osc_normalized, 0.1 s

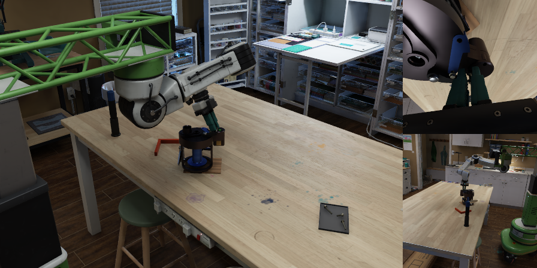R 785 139 174, 11 -42 -90, 99 15 5, 11. Base. Camera -337 -894 896, 64 63 -44, 69 -72 -2

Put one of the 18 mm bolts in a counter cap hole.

[0.000, 0.000, 0.000, 0.000, 0.000, 0.000, 1.00, 0.000, 0.000, 0.000]
